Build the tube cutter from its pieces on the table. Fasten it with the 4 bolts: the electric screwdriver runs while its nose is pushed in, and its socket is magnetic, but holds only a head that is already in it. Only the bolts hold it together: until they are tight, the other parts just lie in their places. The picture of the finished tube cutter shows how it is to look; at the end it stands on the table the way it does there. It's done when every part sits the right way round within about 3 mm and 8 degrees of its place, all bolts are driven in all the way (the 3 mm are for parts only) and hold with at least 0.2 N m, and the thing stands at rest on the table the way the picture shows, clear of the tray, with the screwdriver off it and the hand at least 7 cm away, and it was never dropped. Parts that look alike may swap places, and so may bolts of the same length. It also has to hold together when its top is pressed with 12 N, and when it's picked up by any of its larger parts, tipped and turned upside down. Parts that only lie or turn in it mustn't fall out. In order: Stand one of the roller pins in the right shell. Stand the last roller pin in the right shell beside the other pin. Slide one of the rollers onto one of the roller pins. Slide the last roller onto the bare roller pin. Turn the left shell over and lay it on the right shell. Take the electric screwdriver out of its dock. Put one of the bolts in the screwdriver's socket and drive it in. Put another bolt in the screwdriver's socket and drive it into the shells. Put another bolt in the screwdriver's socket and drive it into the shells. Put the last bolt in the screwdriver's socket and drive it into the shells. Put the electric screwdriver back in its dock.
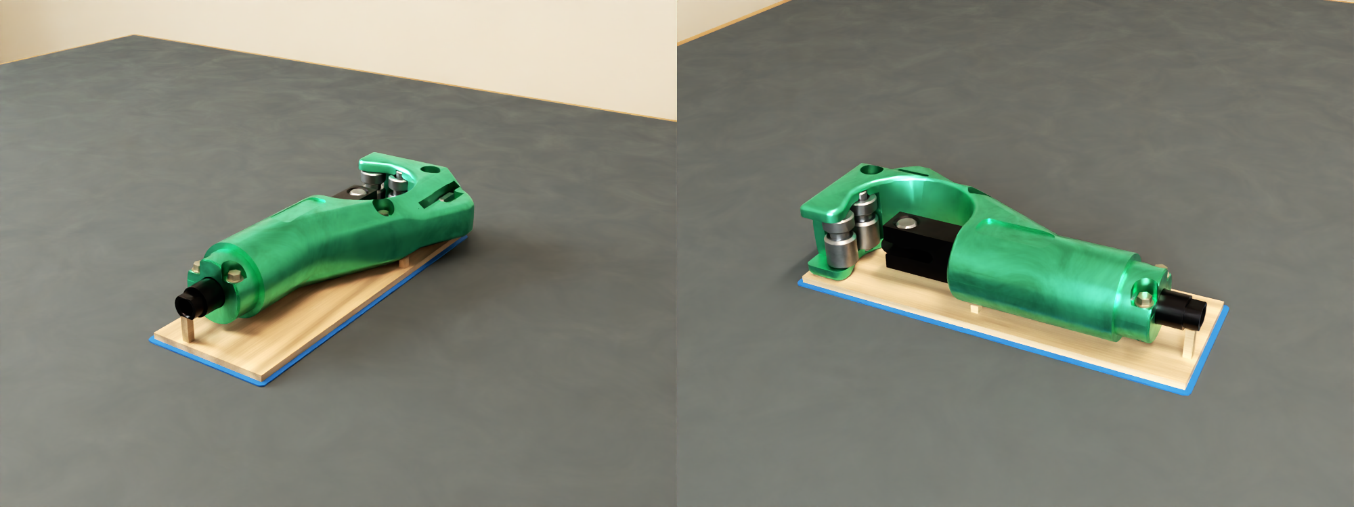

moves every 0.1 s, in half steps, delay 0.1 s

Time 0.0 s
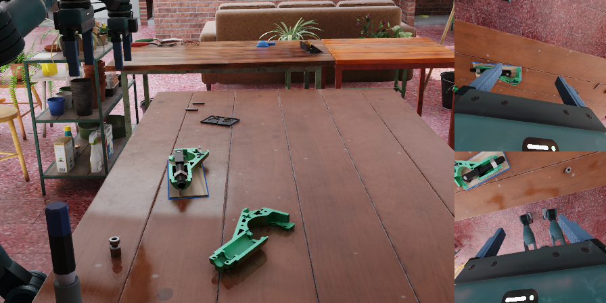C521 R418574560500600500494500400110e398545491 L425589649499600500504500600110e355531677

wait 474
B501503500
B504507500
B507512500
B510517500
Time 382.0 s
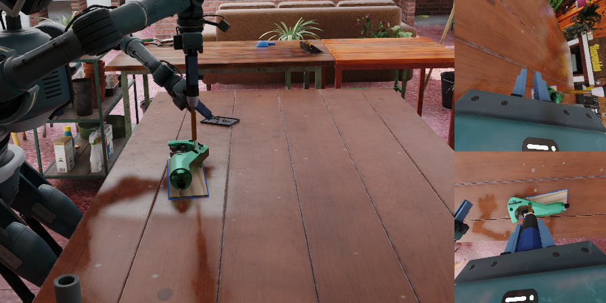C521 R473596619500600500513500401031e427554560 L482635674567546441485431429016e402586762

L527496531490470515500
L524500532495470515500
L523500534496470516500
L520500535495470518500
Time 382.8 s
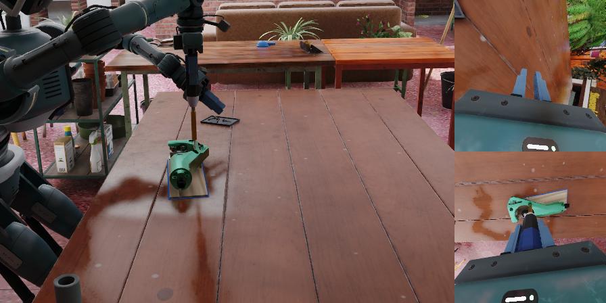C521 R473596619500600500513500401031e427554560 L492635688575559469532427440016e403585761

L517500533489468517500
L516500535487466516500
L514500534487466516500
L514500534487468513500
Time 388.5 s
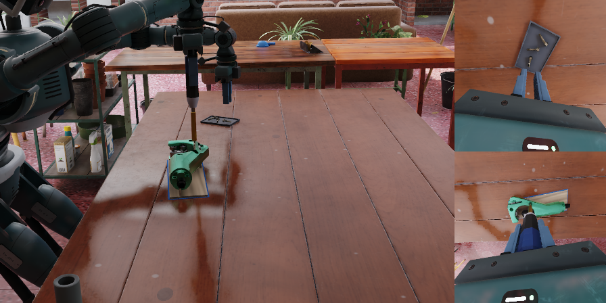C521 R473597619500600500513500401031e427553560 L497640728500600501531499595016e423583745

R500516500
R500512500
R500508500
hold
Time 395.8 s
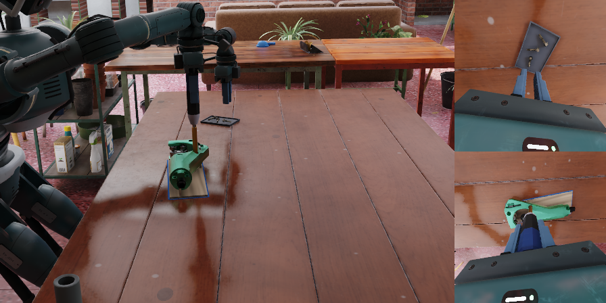C521 R473608619500600500513500401031e429558558 L497639728500600501531499595016e423583745

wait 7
R500510500
R500504500
R500490500
R500474500
R498458499
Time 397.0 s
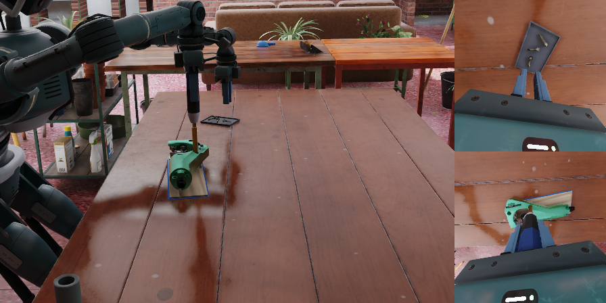C521 R474607619500600500513500401031e429558558 L497640728500600501531499595016e423583745

R497444501
R497452501
R499470502
R500484500
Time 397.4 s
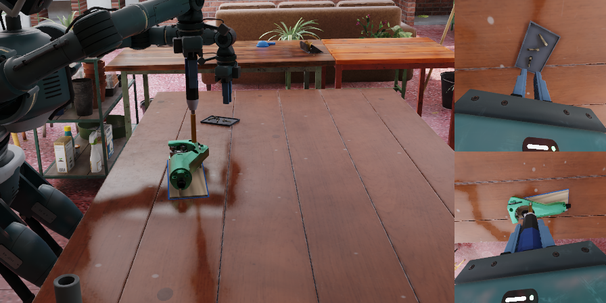C521 R473598619500600500513500401031e427555559 L497639728500600501531499595016e422583745

hold
hold
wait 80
L502506501
L503514499
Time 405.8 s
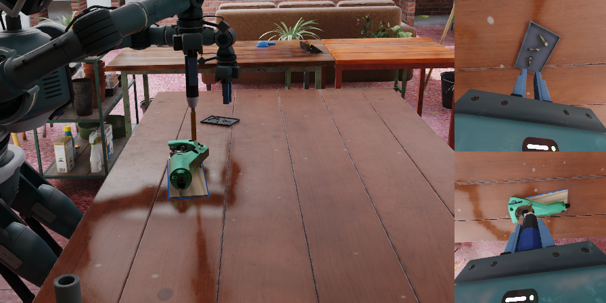C521 R473597619500600500513500401031e427554560 L497640728500600501531499595016e423583745

L503526499500498500500
L501536498
L500546500500498500500
L499548502500498500500
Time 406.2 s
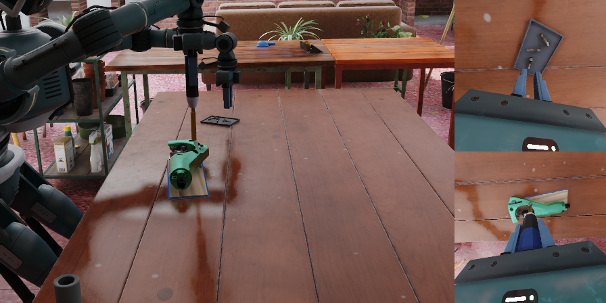C521 R473597619500600500513500401031e427554560 L497645728500600501530499595016e423586745

L499542502
L499534502500498500500
L500524500
L499518497
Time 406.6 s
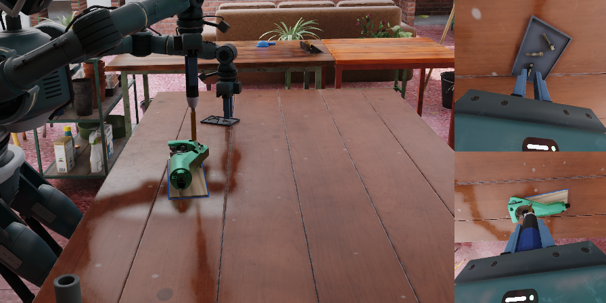C521 R473597619500600500513500401031e427554560 L497653728499600501529500596016e423590744

L499512497
hold
L500502500
hold
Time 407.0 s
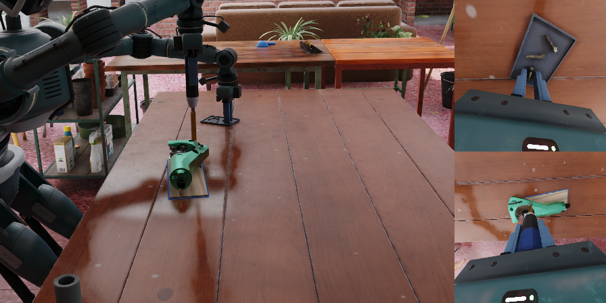C521 R473597619500600500513500401031e427554560 L497656728499600501529500596016e424591744

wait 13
L500500500500500500484
hold
hold
hold
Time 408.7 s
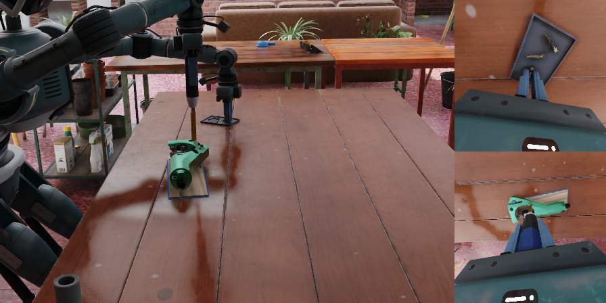C521 R473597619500600500513500401031e427554560 L497656728499600501529500596005e424591744

hold
R495498502 L498494499
R488498505 L498484499
R473498513 L497474496502496501500
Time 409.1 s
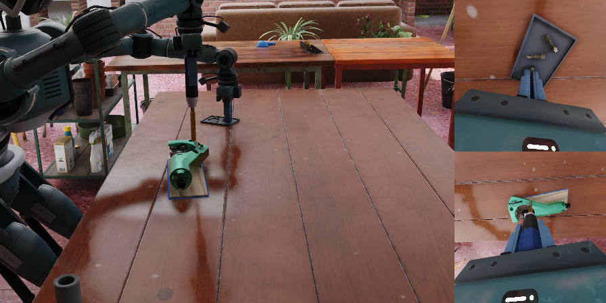C521 R473597620500600500513500401031e427554560 L497656728499600501529500596004e424591744

R457498519 L493468492502494505500
R438496525 L484466483502490510500
R425494529e486480493 L473468473503484513500e505478494
R415494535 L466478460504478518500
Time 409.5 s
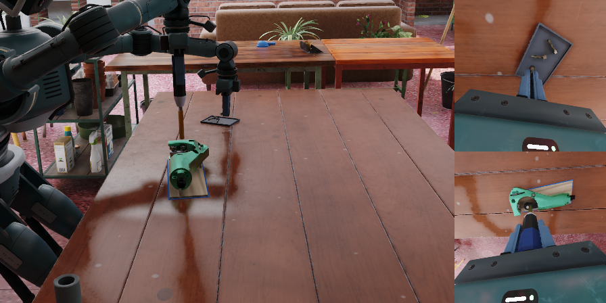C521 R463597624500600500513500401031e426553558 L495649725495600502523500597004e424588744

R412496536 L462488452504476522500
R415496535500500500500 L458496445503474526500
R418494534 L455498443501472525500
R429492529e491476513 L453498443501470525500
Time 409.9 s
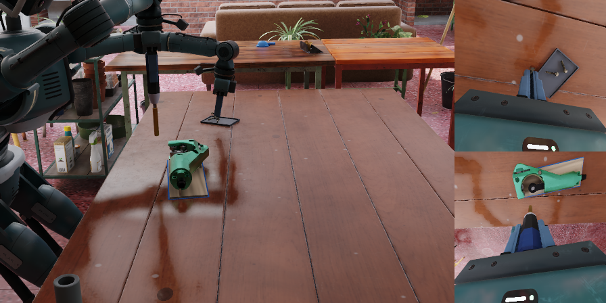C521 R445596631501600500512500401031e424549558 L487647715479598502505499600004e426586741

R442496522 L453500443498470526500
R459496515 L453500443498470526500
R472496511 L453500443495472527500
R486496506 L454500441494472526500
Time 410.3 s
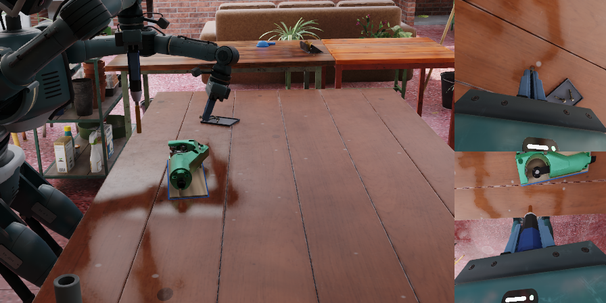C521 R434595635500600500512500401031e422545560 L477647703462592495484499599004e428588738

L456500440494472526500
L456500440493470523500e501510498
L458498441490470524500
L459498443488470523500
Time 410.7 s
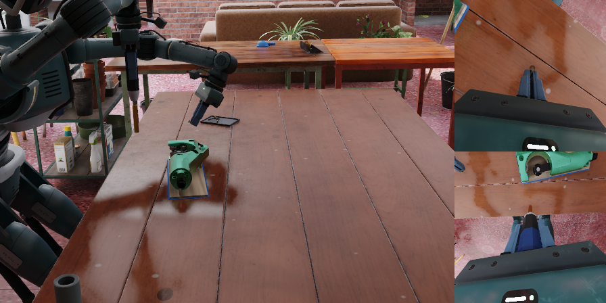C521 R433595636500600500513500401031e422544560 L467647691449584481464499593004e429591736

L461498444488472523500
L462494443486470522500
R500496500498500499500 L463496441486470522500
L463498441485472521500
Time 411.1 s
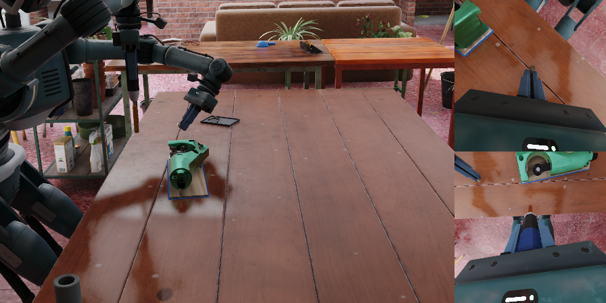C521 R433595636500600500513500401031e422544560 L459647679442572462445499584004e428595738

L464500439484472519500e486518520
L463498441482470518500
L462494443482470518500
L462492443480470517500
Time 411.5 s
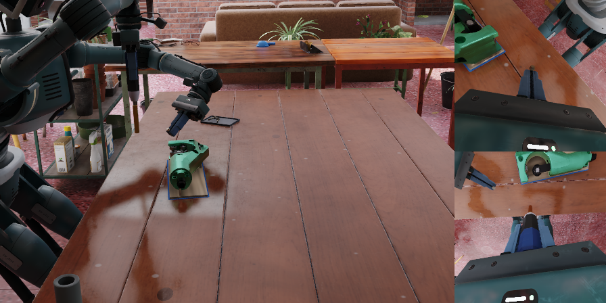C521 R433595636500600499513499401031e422545561 L451647666442558443429499570004e424599742

L463496441480472517500
L465496442478472516500
L465496440478470513500
L467494441478470512500
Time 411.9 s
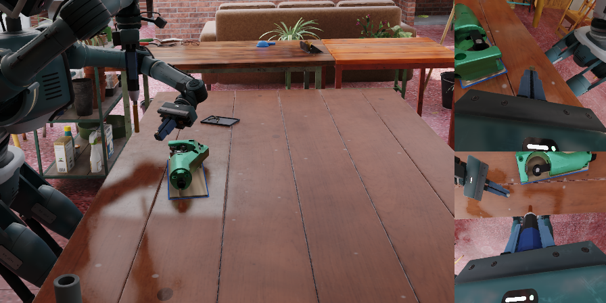C521 R433595636500600499513499401031e422545561 L443646654450542424416499554004e419605747

L466496443477470511500
L468494443477472511500e463544511
L468494443478472509500e459556506
L473494451478476507500
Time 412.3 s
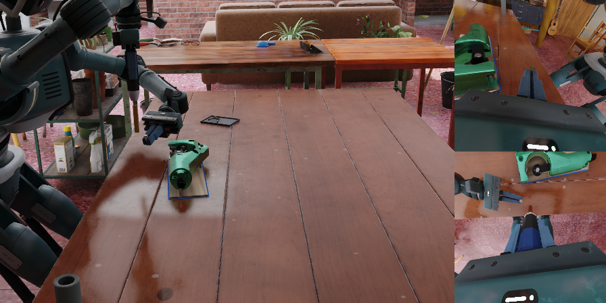C521 R433595636500600499513499401031e422545561 L436644642465525410407499536004e412612750

L479498462482478504500e470544503
L486498475487484503500
L488500483492490503500e481528497
hold
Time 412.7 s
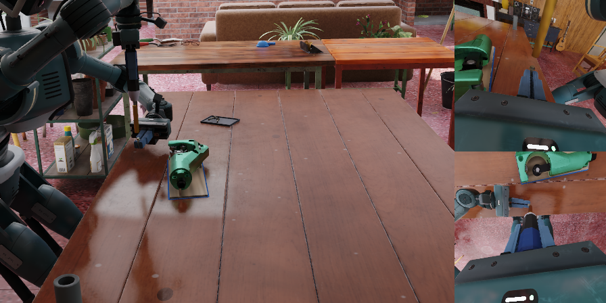C521 R433595636500600499512499401031e422545560 L432644634478514404403500523004e406621750

L497500496
hold
hold
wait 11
L500494500
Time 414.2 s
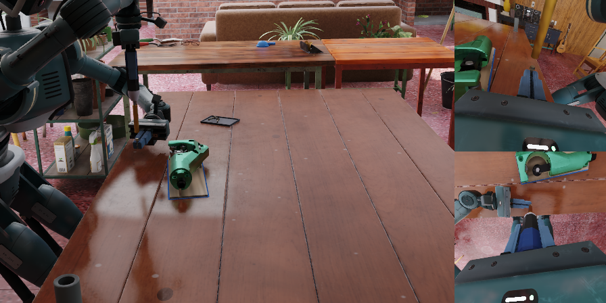C521 R433595636500600499513499401031e422545561 L432644633478513403402499522004e405623750

L501482498
L501478498
L503482499
L502486501
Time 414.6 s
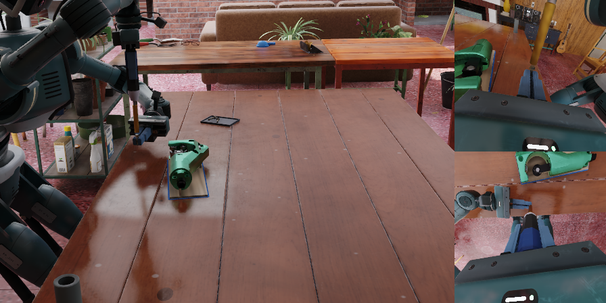C521 R433595636500600499513499401031e422545561 L432641633478513403402499522004e406622750

L502488501
R498498499500490500500 L502492501
R498498499500472500500 L504494500
R498500499500454500500 L504494502
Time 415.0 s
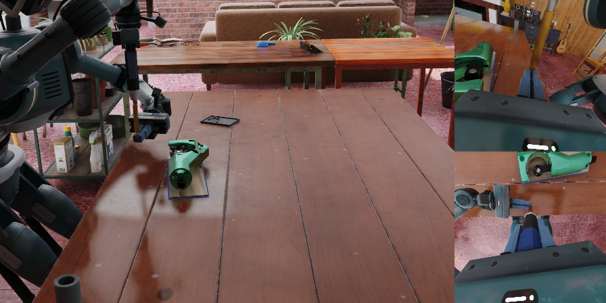C521 R433595636501600499517499402031e422545560 L432639633478513403402499522004e406621750

R497502501499442502500e510516498 L498496504
R497502501499436502500 L494496504
R498502499499432502500 L491498500
R498502499499432502500e513518502 L496498496498500499500
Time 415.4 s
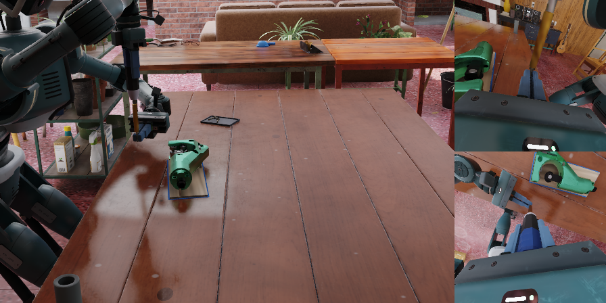C521 R432595636501600500556499417031e424548560 L432639634478513403402499522004e406620751

R498500499498432499500 L501500494
R497498501499434497500 L505500498
R497500501500434500500 L505500503
R497500501502438501500 L504500506
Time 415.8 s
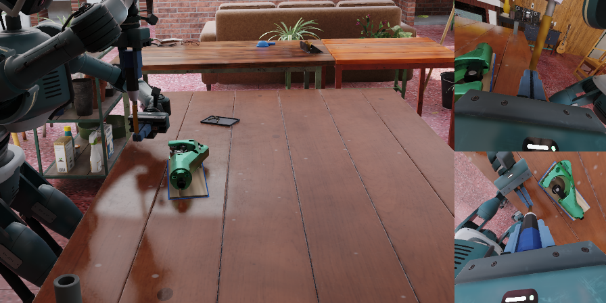C521 R431595635501600499588499453031e427552561 L432638633478512403402500522004e406621750

R497498501499446502500e506512501 L500500504
R496498500499450502500e523546512 L498500504
R496498500497456501500e548614538
R498500499499472502500e545620543 L500502500
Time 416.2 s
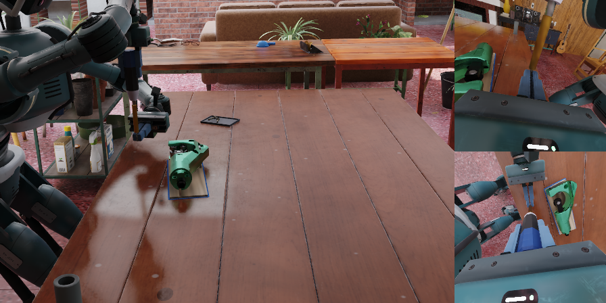C521 R430595635502600501600498491031e430558561 L432638634478513403402500522004e405621751

hold
R496498498499498502500
hold
L501500498
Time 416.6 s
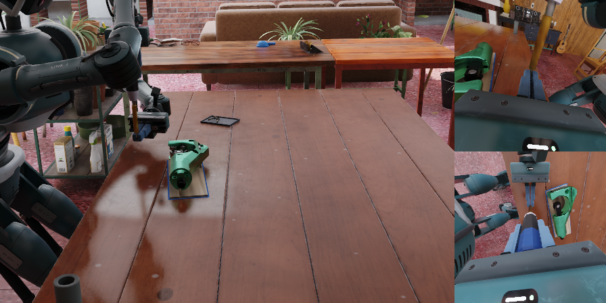C521 R430596635502600501600498499031e435573567 L432639634478513403402500522004e405621751

hold
hold
hold
hold
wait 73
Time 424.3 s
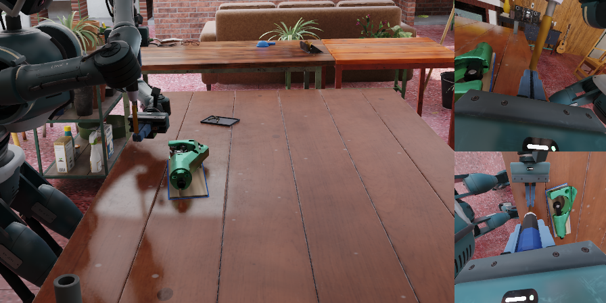C521 R430596635502600500600498499031e435573567 L432639633478513403402500522004e406621751

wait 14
L500500500500500500515
L500500500500500500503
R500498500 L500500500500500500506
hold
L500500500500500500505
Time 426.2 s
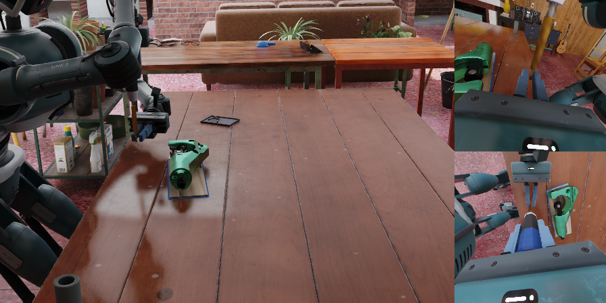C521 R430596635501600500600499499031e435573567 L432639633478513403402500522011e406621751

hold
L499500502
L502502510
L505504521
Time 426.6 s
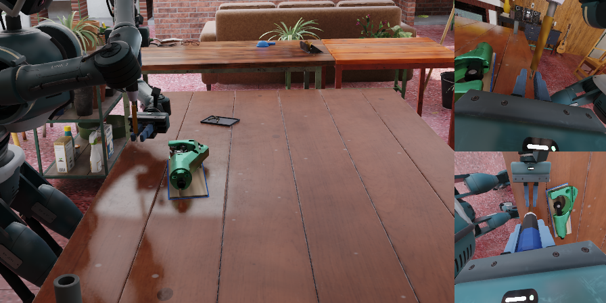C521 R430596635501600500600499499031e435573567 L432639634478513403402500522016e405621751

L510508534502500501500
L511510546504502500500
R501498498500504500500 L517512556508506497500
R502498496500508500500e496490494 L520510557513510496500
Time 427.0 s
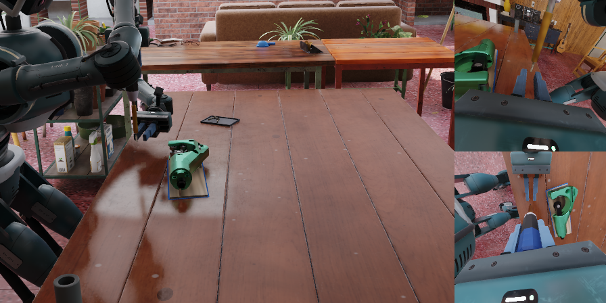C521 R430596635501600500600499499031e435573567 L434640640478514403402499522016e403619753

R505498494500516500500e492476485 L524506555522514493500
R506496492498526499500e487462478 L523504552529516492500
R506496488498532499500e480452472 L527504549531518491500
R507498486498536499500e479450471 L527506548532518489500
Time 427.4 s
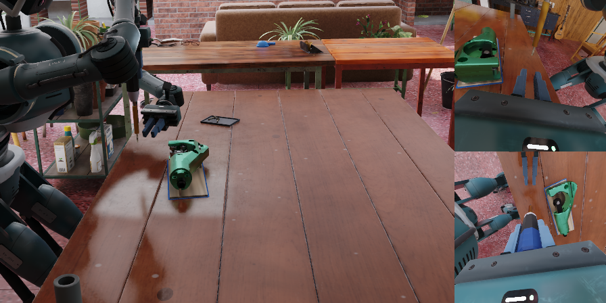C521 R431596634501600500599499488031e434569564 L438642652471529409405500531016e404613756

R509498487498538499500 L526504547530520489500
R509496487498540499500e488478485 L523502548530520486500
R510498489500538500500e488480485 L523506548530520486500
R510498489500538500500e481468484 L527506549530518484500
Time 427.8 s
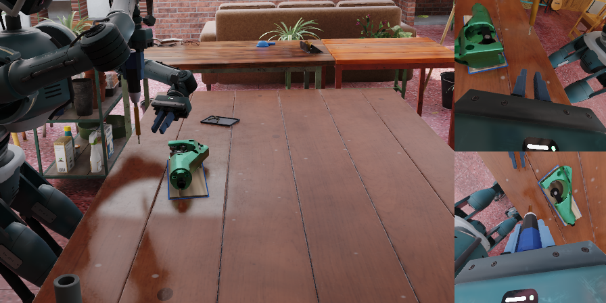C521 R432596631501600498592498462031e430561560 L444642662462550422410500544016e409607755

R508496488498538499500 L527506548529518483500
R509496487498540499500 L527504548527520482500
R509496487498538499500 L530502551528520480500
R509496487498538499500e492486489 L532500552528520480500
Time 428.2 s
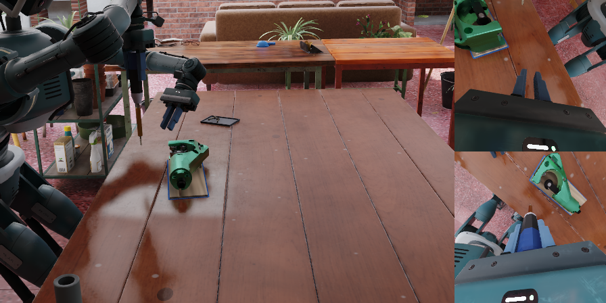C521 R435596629501600497578497438031e428557557 L450643672460569440417500555016e413602753

R511496488498538499500 L531500554526518480500
R511496488498538499500 L530500551524520479500
R509498487500538500500 L529500548523522480500
R506498488500538500500 L528498543520524483500
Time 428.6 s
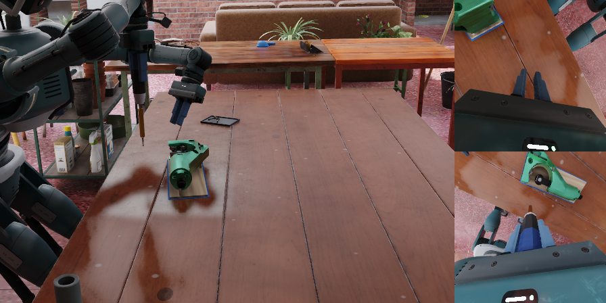C521 R437595627500600496558496419031e426555555 L456643684464584460425500566016e416597751

R506500488498538499500 L522498536513528487500
R507500490498538499500 L518498531508532488500
R507498490500538500500e488488492 L517500529506536492500
R508498488501538498500 L515500528504538493500e513488488
